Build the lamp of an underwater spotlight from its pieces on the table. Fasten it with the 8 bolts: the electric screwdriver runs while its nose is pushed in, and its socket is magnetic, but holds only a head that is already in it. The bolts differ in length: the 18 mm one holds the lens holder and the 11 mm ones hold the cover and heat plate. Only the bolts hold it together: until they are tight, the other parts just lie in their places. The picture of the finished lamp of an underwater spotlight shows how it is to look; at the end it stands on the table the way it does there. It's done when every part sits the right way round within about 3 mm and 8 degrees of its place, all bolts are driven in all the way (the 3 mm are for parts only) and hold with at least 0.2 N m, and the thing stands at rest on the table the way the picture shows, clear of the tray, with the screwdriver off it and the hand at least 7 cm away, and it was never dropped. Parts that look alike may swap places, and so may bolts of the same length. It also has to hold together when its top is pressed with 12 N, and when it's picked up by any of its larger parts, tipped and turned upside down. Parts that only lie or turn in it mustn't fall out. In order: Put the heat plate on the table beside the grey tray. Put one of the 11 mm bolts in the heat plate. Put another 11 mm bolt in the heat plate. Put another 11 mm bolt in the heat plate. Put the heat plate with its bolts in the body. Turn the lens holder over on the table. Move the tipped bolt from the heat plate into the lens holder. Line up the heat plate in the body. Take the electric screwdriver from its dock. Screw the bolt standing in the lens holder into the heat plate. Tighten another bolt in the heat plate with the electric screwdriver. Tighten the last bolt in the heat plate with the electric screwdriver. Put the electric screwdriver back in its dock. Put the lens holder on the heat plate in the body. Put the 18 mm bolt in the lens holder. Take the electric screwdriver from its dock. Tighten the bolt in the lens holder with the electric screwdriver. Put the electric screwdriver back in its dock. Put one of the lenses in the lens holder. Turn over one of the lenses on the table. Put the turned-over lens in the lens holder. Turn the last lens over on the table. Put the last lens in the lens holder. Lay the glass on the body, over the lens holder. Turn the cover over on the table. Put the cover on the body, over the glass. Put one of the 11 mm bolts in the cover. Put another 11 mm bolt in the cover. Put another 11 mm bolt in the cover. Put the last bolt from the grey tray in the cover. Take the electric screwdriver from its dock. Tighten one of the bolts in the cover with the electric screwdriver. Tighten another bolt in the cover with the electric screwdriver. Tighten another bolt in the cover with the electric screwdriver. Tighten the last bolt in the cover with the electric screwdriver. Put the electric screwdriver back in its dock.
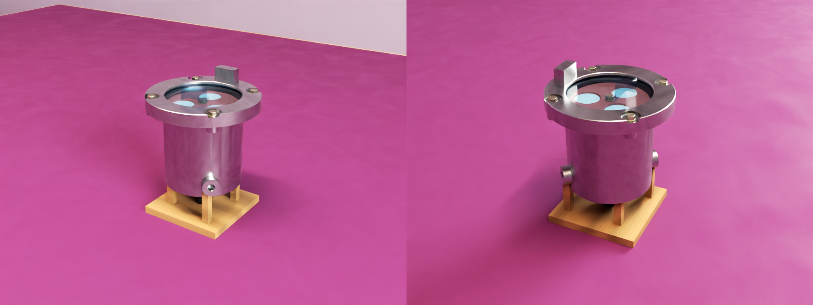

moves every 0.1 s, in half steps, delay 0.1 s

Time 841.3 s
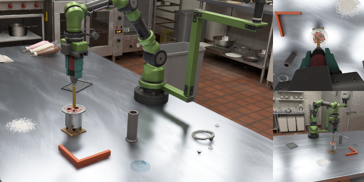C522 R447609556500600500423500564036e490548620

R502476499
R500480500
R500488500
hold
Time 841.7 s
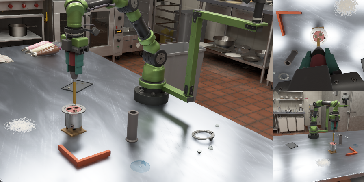C522 R447604556500600501423499564036e490548620

hold
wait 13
R497504499
R494512499
R497516499
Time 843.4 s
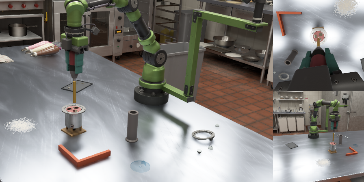C522 R447604555500600500423499564036e490548620

R497516499
R500514500
R500510500
R500506500
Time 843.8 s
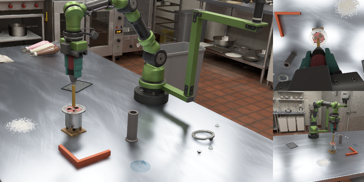C522 R446609555500600501423500564036e490549620

R500508500
R501512502
R501514502
R499514503
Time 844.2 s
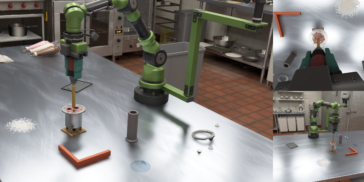C522 R446609555500600500423499564036e490549620

R501516502
hold
hold
hold
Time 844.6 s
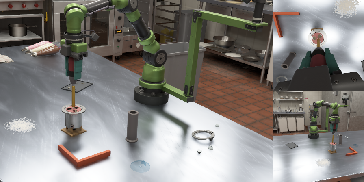C522 R446610556499600501423499564036e490549620

hold
hold
hold
R506514498
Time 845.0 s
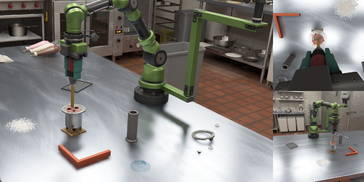C522 R446610556498600501424498564036e490549620

R503512493
hold
hold
R502512506
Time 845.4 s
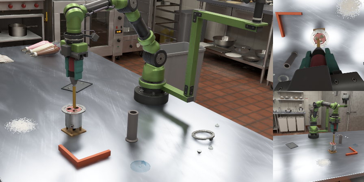C522 R446610555499600498423501564036e490549620

R505510504
R504510502
hold
R497510502
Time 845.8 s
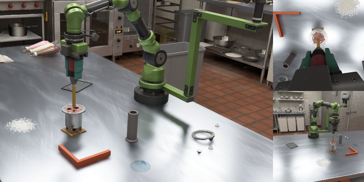C522 R447610556500600500423500564036e490549620

R496510505
R499512503
R502512499
R502510496
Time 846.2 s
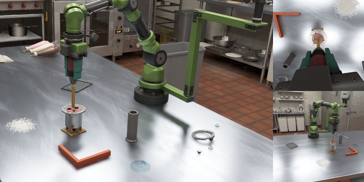C522 R446610556500600501423499564036e490549620

R500510500
hold
hold
hold
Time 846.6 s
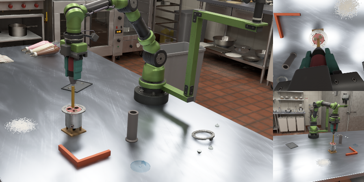C522 R446610555498600500423499564036e490549620

R503512501
R501514502500500500500
R500514504
hold
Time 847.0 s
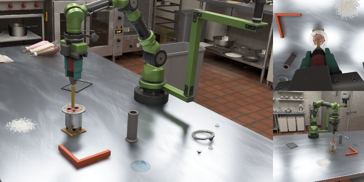C522 R446610555498600499423499564036e490548620

hold
hold
hold
hold
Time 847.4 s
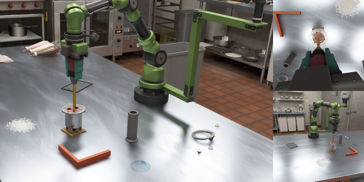C522 R447610555500600500423500564036e490549620

R499512506
R502510503
R503506501
R501500502
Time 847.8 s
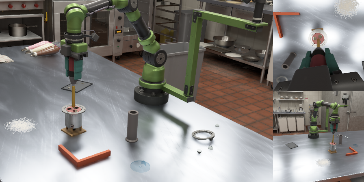C522 R446610556499600501423499564036e490549620

R499492503
R498486504
R498478501
R498476501
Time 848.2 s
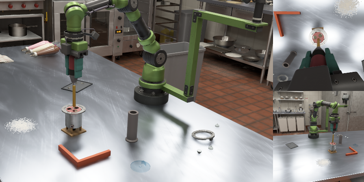C522 R446607556499600501423499564036e490548620

R500480500
R502488499
hold
hold
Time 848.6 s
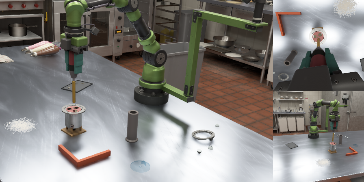C522 R446604556499600501423499564036e490548620

hold
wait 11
R499504498
R498512497
R500516496
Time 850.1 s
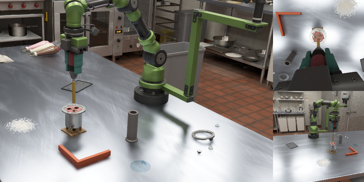C522 R446605556499600501423499564036e490548620

R500514496
R500512500
R501510502
R501508502
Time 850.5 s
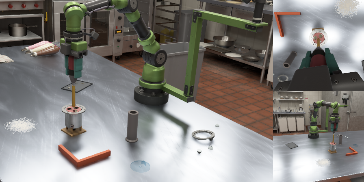C522 R446609555499600501423499564036e490549619

R501508502
R501510502
R498512501
R500512500
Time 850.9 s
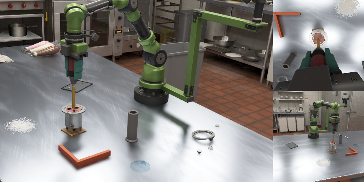C522 R446610555499600500423499564036e490549620

R500512500
hold
hold
hold
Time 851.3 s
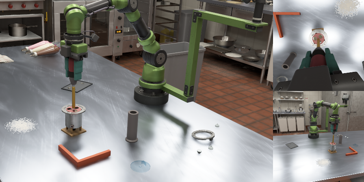C522 R446610555499600500423499564036e490549620

hold
hold
hold
hold
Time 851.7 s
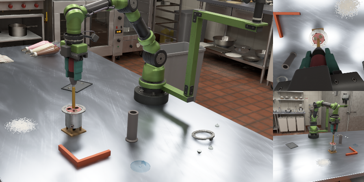C522 R446610555499600500423499564036e490549620

R501510502
R501512502
R501512502
R501514502
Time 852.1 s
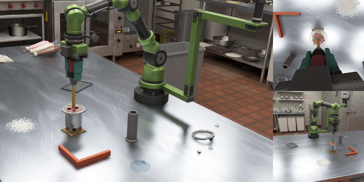C522 R446611555499600500423499564036e490549620

R501516502
R501516502
R501518502
hold
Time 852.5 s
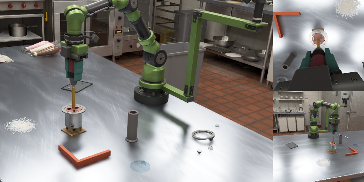C522 R446611555499600500423499564036e490548620

R501518502
R501520502
hold
hold
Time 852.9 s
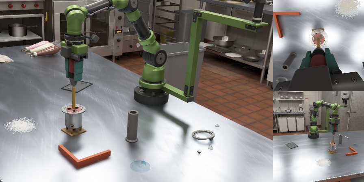C522 R446611555498600500423499564036e490548620

hold
R501520502
hold
hold
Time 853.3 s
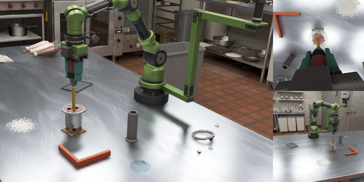C522 R446611555498600500423499564036e490548620

R501520502
hold
hold
R501520502
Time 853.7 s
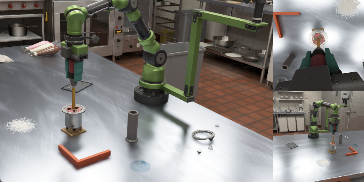C522 R446611555498600500423499564036e490548620

hold
R501520502
R500522500
hold
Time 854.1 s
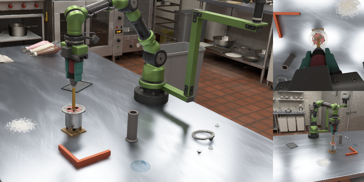C522 R446612555498600500423499564036e490548620

hold
R501522502
hold
R501522502
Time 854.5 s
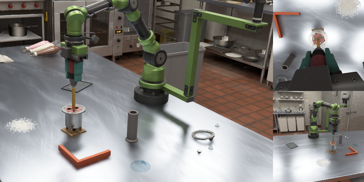C522 R446612555499600500423499564036e490549620

R501524502
hold
hold
R501524502
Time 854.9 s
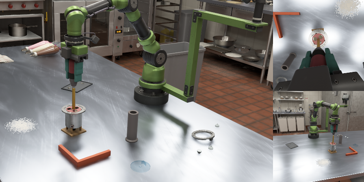C522 R446612555498600500423499564036e490548620

hold
hold
hold
hold
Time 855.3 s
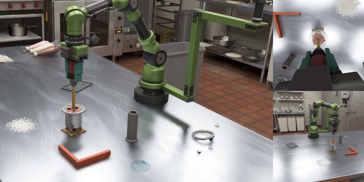C522 R446612555498600500423499564036e490548620

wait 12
R501522502
R501516502
R500508500
R500498500
R500488500
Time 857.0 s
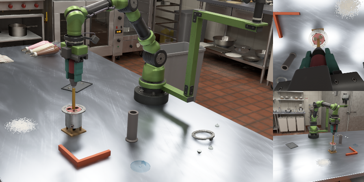C522 R446612555499600500423499564036e490549620

R500482500
R500470500
R500466500
R500476500
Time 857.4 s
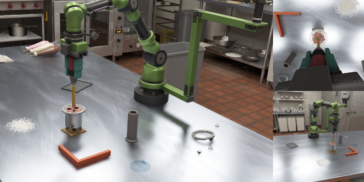C522 R446608555499600500423499564036e490549619

hold
hold
R500498500
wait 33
R506498498
R518498495500498500500
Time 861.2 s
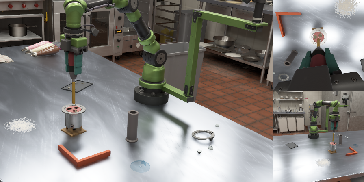C522 R446605555499600501423499564036e490549619

R538496492500492500500
R559494488500488500500
R578490485500486500500
R593490483500484500500
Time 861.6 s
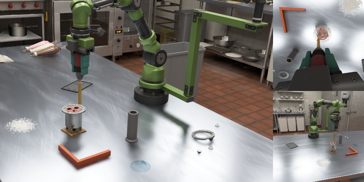C522 R454604554499600500420499560036e494546620

R602490482500482500500
R603488483500482500500
R602488485500482500500
R601488483500484500500
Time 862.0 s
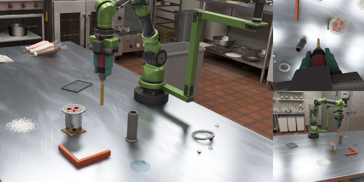C522 R476602550499600500413499549036e503542623

R595492482499484498500
R585498484499484498500
R567508486500488500500
R544522491500492500500
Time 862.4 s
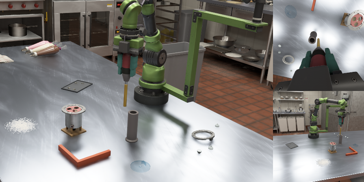C522 R499601546499600500407499537036e510540623

R523536495
R509546499e489504498
R501554502
R498558501
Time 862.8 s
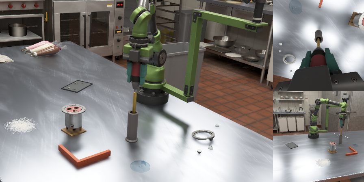C522 R503609545499600500406499534036e509540622

R500562500
R500564500
R500558500
R499548498
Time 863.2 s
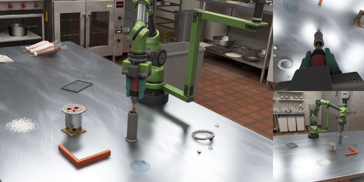C522 R503623545499600500406499535036e507542619

R497534499
R498522501
R498514501
R500508500
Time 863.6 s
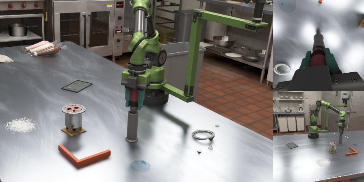C522 R503632545499600499406499535036e505544617

hold
hold
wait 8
R503500501500500500526
R503502501
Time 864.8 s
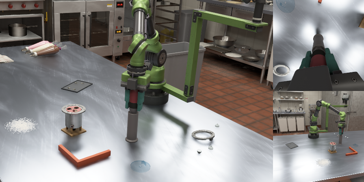C522 R503633545499600499406499535036e505544616

hold
hold
hold
hold
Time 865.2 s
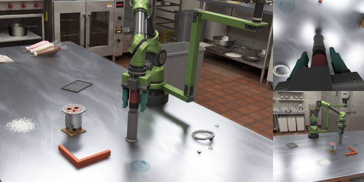C522 R503633545499600499406499535062e505544616

hold
R498494501
R498484504
R500468507
R502452511
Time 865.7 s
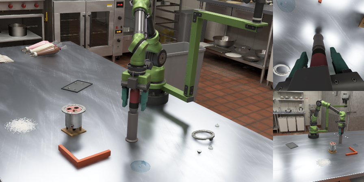C522 R503632545499600499406499535062e505543617

R503438512
R505428511
R512428507500496500500
R523432502500492500491
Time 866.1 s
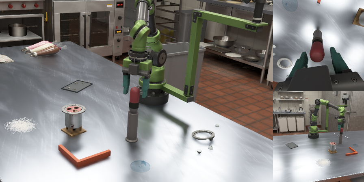C522 R503618548499600499406499535062e509540623

R542444492500488500500
R561460480500482500484
R572480475502478499500
R579498471502476499494
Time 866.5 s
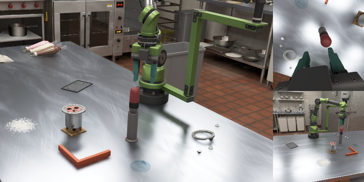C522 R512606546499600499403499526046e512539624

R579518468500474500500
R579536468500476500494
R578548469500476500500
R577556472500476500496
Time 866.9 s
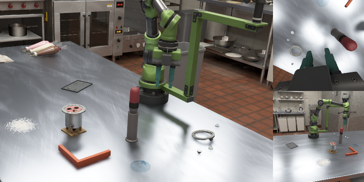C522 R530609539499600500400499507034e514542615

R575562473499478498500
R569564475499478498500
R563570476500480500500
R557576478500482500500
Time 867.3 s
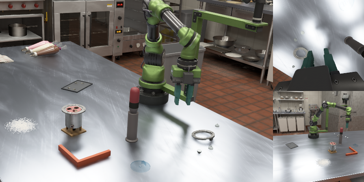C522 R546623533499600500401499489030e517549604

R554580480499484498500
R551582479499486498500e514548451
R545578481500486500500
R537568483500488500500
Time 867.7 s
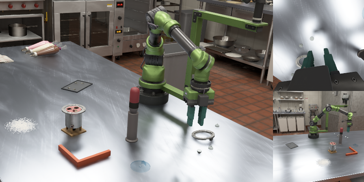C522 R560643528499600500403499475030e522562590

R526552488497492499500
R516536492497494499500
R508520497
hold
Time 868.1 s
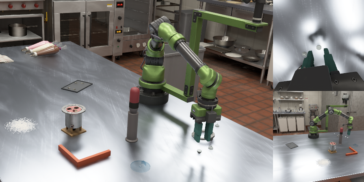C522 R565652526499600500405499470030e525566586

R500502500
hold
hold
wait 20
R500504500500500500496
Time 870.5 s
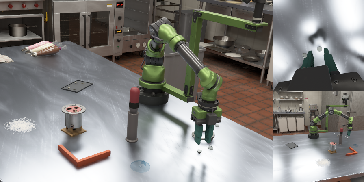C522 R565653526499600499405499469030e525567586

R499514498
R500526496
R498536494
R500534496
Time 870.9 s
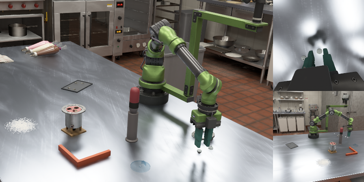C522 R565659525499600499405499469026e525569584

R501526497
R499516498
R499512498
R500508500
